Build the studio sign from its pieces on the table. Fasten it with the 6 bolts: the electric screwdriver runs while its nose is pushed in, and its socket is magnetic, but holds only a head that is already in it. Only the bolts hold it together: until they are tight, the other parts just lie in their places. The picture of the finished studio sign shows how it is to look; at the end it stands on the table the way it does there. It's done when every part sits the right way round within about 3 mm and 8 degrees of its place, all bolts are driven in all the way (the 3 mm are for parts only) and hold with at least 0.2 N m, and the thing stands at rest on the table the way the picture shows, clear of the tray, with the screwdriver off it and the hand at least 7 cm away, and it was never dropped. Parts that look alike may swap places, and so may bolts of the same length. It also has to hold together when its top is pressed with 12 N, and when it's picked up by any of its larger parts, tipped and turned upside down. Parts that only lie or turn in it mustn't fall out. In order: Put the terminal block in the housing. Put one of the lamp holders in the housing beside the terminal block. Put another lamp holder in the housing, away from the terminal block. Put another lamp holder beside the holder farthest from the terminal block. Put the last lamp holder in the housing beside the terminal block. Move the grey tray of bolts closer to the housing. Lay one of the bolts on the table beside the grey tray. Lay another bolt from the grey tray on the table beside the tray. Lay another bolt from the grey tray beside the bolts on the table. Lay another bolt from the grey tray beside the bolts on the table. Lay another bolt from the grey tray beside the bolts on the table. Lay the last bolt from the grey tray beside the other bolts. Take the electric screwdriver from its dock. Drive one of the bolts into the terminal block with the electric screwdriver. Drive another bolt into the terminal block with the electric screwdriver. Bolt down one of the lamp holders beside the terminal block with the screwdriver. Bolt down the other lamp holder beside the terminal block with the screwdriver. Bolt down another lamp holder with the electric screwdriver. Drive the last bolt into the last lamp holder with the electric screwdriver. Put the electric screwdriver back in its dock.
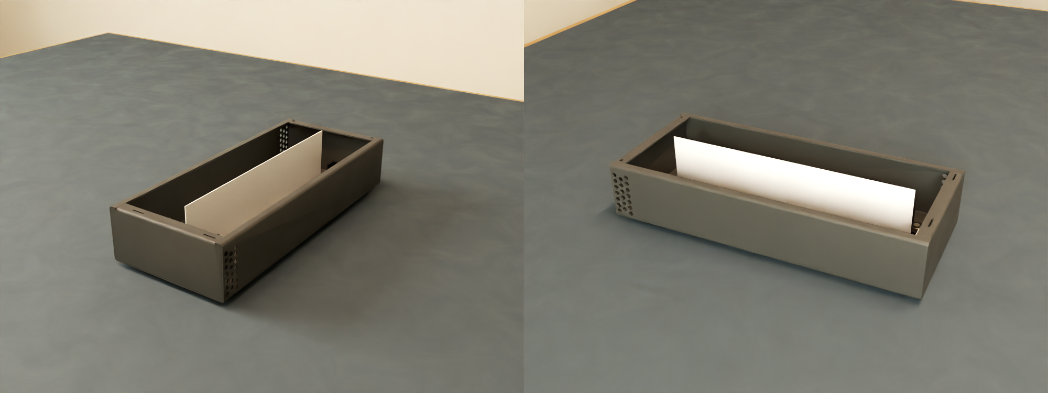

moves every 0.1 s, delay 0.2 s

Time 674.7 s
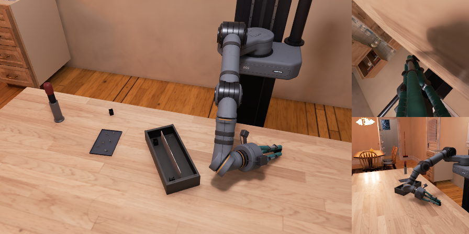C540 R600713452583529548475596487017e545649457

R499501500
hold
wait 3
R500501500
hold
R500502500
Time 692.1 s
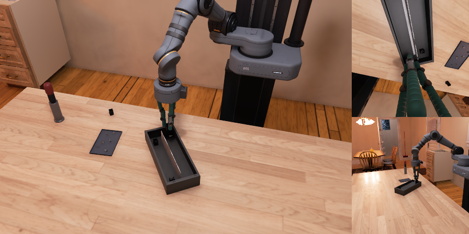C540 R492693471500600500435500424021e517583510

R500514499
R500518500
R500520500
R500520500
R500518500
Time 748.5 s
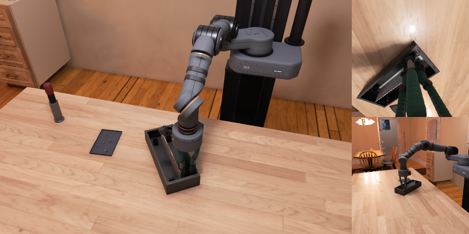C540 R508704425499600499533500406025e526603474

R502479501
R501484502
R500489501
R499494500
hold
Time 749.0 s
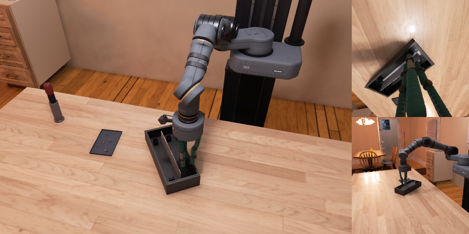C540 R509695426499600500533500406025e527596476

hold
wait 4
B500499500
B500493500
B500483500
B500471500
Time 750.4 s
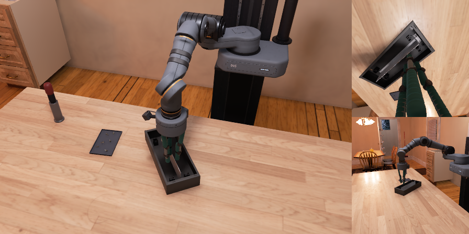C540 R490694431499600500533500406025e504596482

B500432499
B499432499
B499435500
B500438500
B500443500
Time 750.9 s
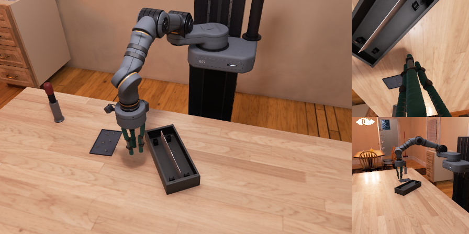C540 R455694441500600500533500406025e470596492

B500450500
B500460500
B500470500
B500480500
B500490500
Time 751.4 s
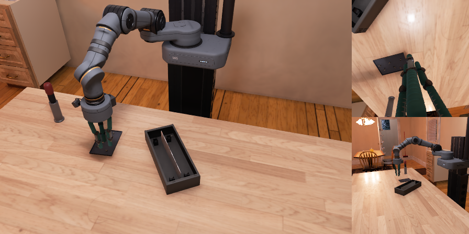C540 R430694447500600500533500406025e449596498

hold
hold
hold
hold
hold
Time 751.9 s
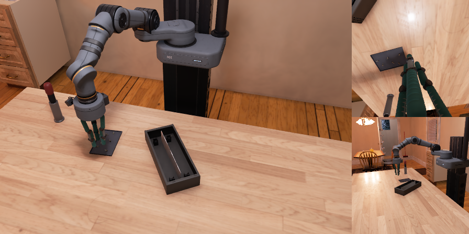C540 R425694449500600500533500406025e443596499

hold
hold
hold
hold
hold
hold
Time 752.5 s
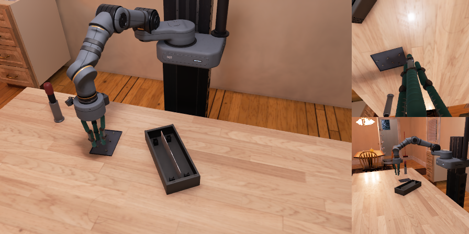C540 R425694449500600500533500406025e443596499

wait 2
R500501501500503500500
R500502502500508500540
R499504506500516500540
R499506509500524500540
R498509513500532500540
R498511515500538500540
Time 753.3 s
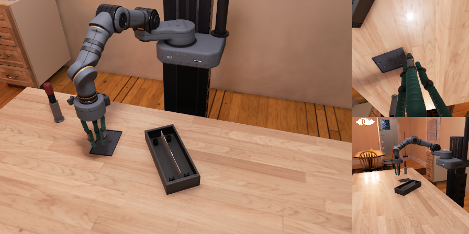C540 R425695450499600500517500401039e443596501

R497513516500541500540
R498513516500542500540e497506513
R499514517500542500540
R499514517499542500540
R499515515500539499537
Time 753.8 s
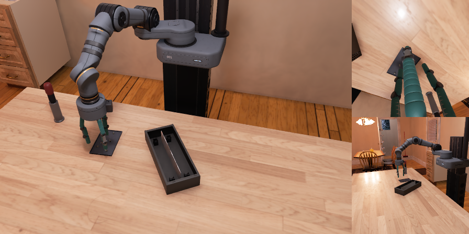C540 R424701458499600500447500415084e442598506

R498512512500533499500
R498509510500524500500
R499506507500516500500
R500503503500509500500
R500502501
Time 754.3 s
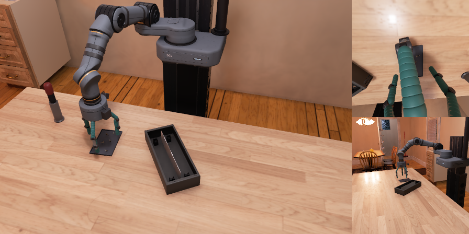C540 R423708465500600500409500460126e440600510

hold
hold
hold
hold
hold
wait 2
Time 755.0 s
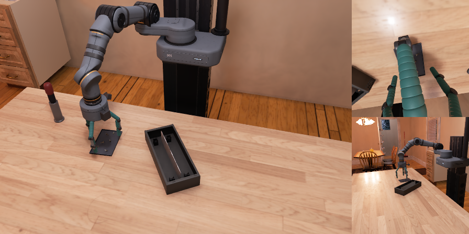C540 R423709466500600500407500464126e440600510

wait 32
R500503500
R499506500
R500509500
R500512501
R500516501
R499517500
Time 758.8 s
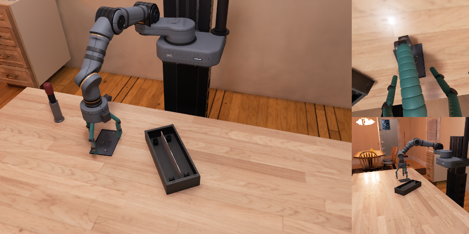C540 R423712466500600500407500464126e440601509

R499515499
R500512499
R501508500
R501504500
R500502500
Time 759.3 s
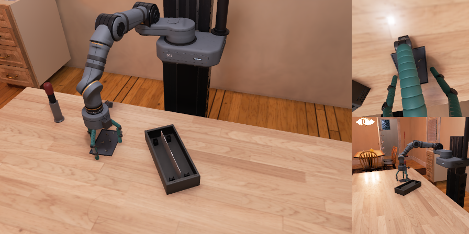C540 R423720466500600500407500464126e439607507

R500501500
hold
R500500500500500500474
hold
R500500500
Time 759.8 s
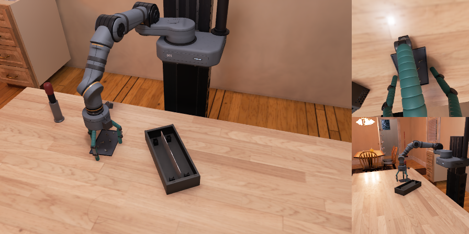C540 R423720466500600500407500464124e439608507

hold
hold
hold
hold
hold
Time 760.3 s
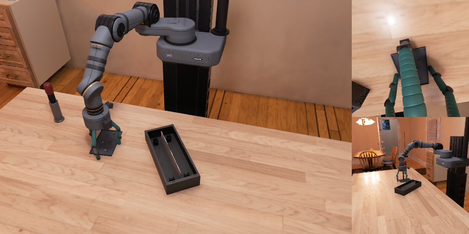C540 R423720466500600500407500464112e439608507

hold
hold
hold
hold
hold
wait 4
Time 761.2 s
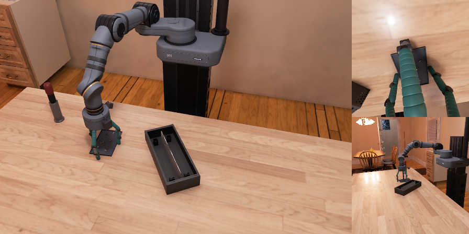C540 R423720466500600500407500464112e439608507

R500499500
R500497500
R500494501
R500491501
R500488501500500500500
R500485500
R500488499501502500500
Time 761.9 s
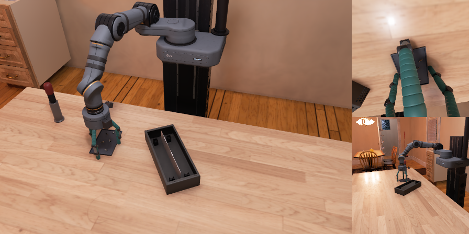C540 R423718466500600499407499464112e440606509

R501492498501504500500
R503496497501506500500
R504497496501508500500
R505497495501511500500
R505497492501513500500
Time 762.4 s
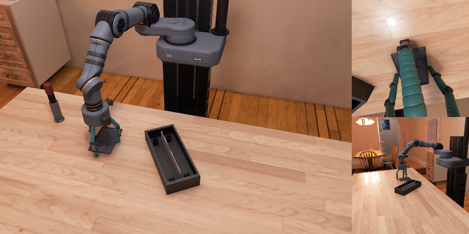C540 R424715465500600499404499471112e440604508

R507497491501516500500
R507498490501518500500e505507495
R507498490500519500500
R508498490500519500500
R508497488500520500500
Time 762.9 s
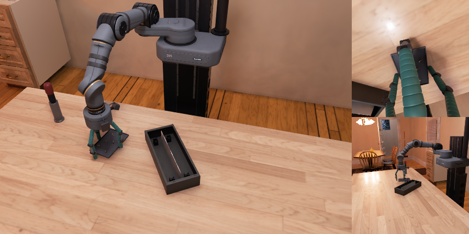C540 R427716460499600500400499500112e443607505

R509496488501520499500
R508496489501520499500
R507496490500520500500
R507496490500519500500
R507496490500518500500
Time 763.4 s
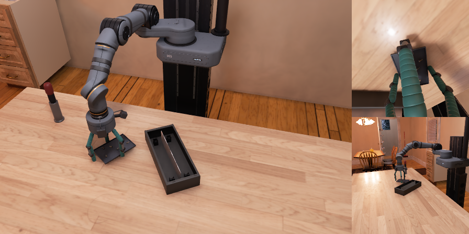C540 R430715454500600500406500534112e445609501

R507497491500516499500
R506498493500514499500
R505497494500512499500
R504496495500509499500
R503497497500506499500
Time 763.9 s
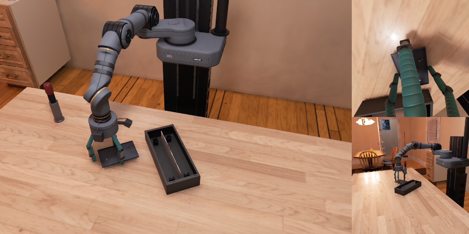C540 R434715449499600500423500564112e447610497

R502498498500504499500
R501499499
R500501499
R500502500
R500502500
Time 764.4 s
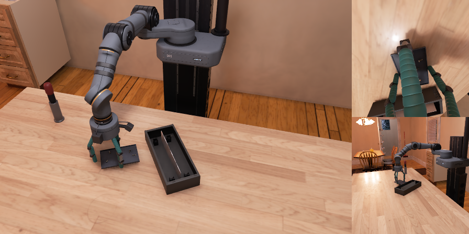C540 R435716447500600500429500571112e448611496

R500500500
hold
hold
hold
hold
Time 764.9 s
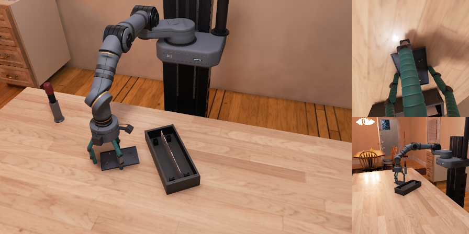C540 R435718447500600500429500571112e448613496

hold
R501498501
R501499501
R500499501
R500500501
R500500501
R500500501
R500500501
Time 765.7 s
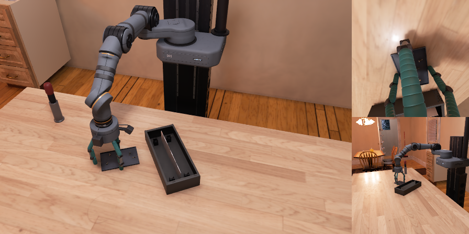C540 R435719447500600500429500571112e447614495

R501500501
R501500501
R500497500
R501497501
hold
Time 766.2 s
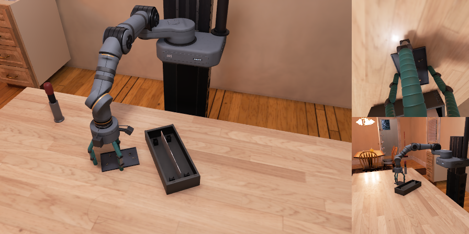C540 R435720447500600500429500571112e447614495

hold
hold
R500497500
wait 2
R500500500500500500514
hold
R501500501
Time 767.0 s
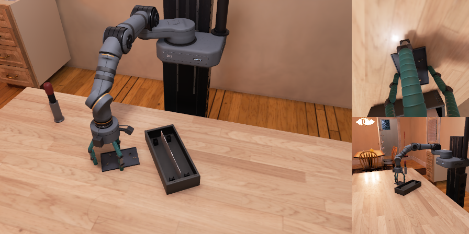C540 R435720447500600500429500571113e447614495

hold
hold
hold
hold
hold
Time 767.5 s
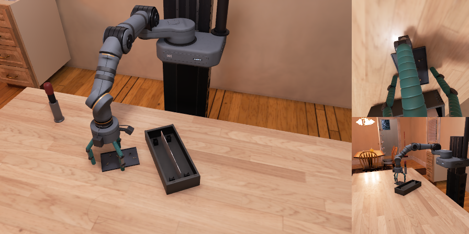C540 R435720447500600500429500571126e447614495

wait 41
R500499500
R500496500
R500492501500501500500
R498486503500505500500
R496480506500510500460
R495477509500515500460
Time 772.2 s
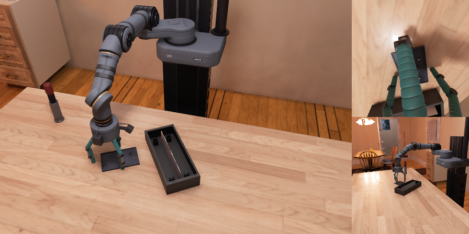C540 R435716448500600500432500573126e447611496

R495478512500517500460
R495484511500516500460
R495490508500512500460
R498496504501506499460
R499499501501502500460
